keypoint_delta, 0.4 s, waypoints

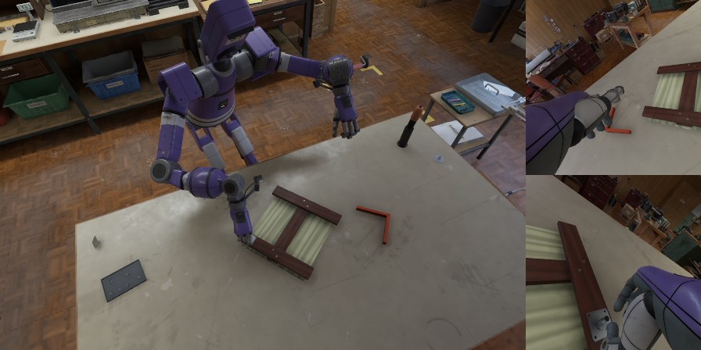R -115 1064 528, -2 100 -3, 20 -3 -98, 9, tips 17 30 106, 18 64 107, 6 43 74, -10 40 66. L 248 826 838, 0 100 1, -30 -1 96, 0, tips 65 -96 80, 23 -81 105, 5 -84 111, -13 -79 106. Base. Camera 1119, -4 79 61, 100 5 0

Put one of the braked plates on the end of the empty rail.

R472490493502499509504500500t500498500i500501500m500500500r500500500 L500500500t500500500i500501499m500500500r499500500 B500500500
